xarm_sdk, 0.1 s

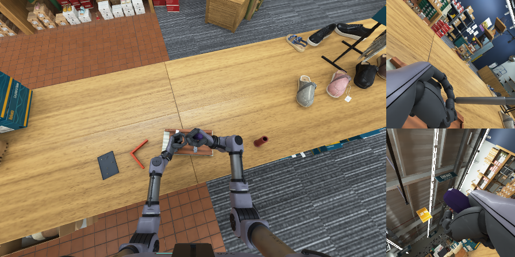R 370 35 1063, -53 83 19, 79 39 48, 0, tips 35 64 103, 21 39 66, 5 38 66, -11 34 62, -26 31 59. L 458 35 873, 34 -93 -13, -92 -36 18, 0, tips 16 -40 108, 21 -50 109, 5 -44 67, -12 -42 59, -27 -39 54. Base. Head 0 69. Camera 216 0 1645, 36 0 -93, 0 -100 0
right.set_servo_cartesian([370.0, 35.5, 1062.9, 68.2, -58.8, -128.7])
right.set_gripper_position(0)
right.move_thumb(34.9, 63.9, 102.6)
right.move_index(21.3, 39.0, 66.3)
right.move_middle(5.0, 38.0, 66.3)
right.move_ring(-10.8, 33.6, 62.2)
right.move_little(-25.7, 31.2, 59.2)
left.set_servo_cartesian([458.2, 35.1, 872.8, 125.1, -76.9, -14.6])
left.set_gripper_position(0)
left.move_thumb(15.7, -40.3, 107.6)
left.move_index(21.1, -50.2, 108.9)
left.move_middle(5.0, -44.0, 66.9)
left.move_ring(-11.6, -41.7, 59.3)
left.move_little(-27.5, -39.2, 53.5)
base.move(0.0, 0.0, 0.0)
head.move(0.0, 68.7)

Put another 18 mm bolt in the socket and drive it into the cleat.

right.set_servo_cartesian([370.3, 35.4, 1063.5, 68.9, -58.9, -129.2])
right.move_thumb(34.5, 65.3, 101.6)
right.move_index(21.3, 45.0, 59.3)
right.move_middle(6.0, 47.0, 57.4)
right.move_ring(-9.8, 41.6, 53.3)
right.move_little(-26.7, 40.2, 47.2)
left.set_servo_cartesian([457.7, 34.7, 874.3, 125.0, -77.0, -14.4])
left.move_thumb(17.3, -43.4, 105.9)
left.move_index(21.2, -47.6, 107.2)
left.move_ring(-11.8, -42.2, 58.6)
left.move_little(-27.8, -39.2, 53.6)
base.move(0.0, -0.2, 0.0)
